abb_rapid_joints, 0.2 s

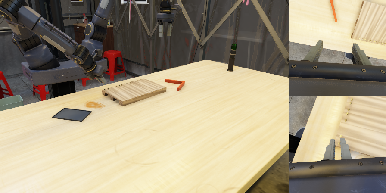R joints 5 57 29 108 -9 29 -86, 364 65 88, -24 58 -78, 93 36 -2, 12. L joints 8 16 -27 80 -10 75 -24, 409 484 302, 0 0 -100, 14 -99 0, 70. Torso joints 516. Base. Camera 1380 -455 477, -72 57 -40, 63 78 0
T_ROB_R: MoveAbsJ [5.1,57.4,28.8,107.8,-9.5,29.2,-85.6], vmax, fine, tool0;
T_ROB_R: g_MoveTo 12.0;
T_ROB_L: MoveAbsJ [8.0,16.0,-27.2,79.7,-9.5,75.0,-23.8], vmax, fine, tool0;
T_ROB_L: g_MoveTo 69.6;
Set_torso [515.8];
Set_base [0.0,0.0,0.0];

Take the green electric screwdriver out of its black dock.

T_ROB_R: MoveAbsJ [5.3,51.7,29.2,110.5,-7.8,29.3,-82.5], vmax, fine, tool0;
T_ROB_L: MoveAbsJ [13.0,21.4,-29.2,70.4,-5.1,77.4,-20.2], vmax, fine, tool0;
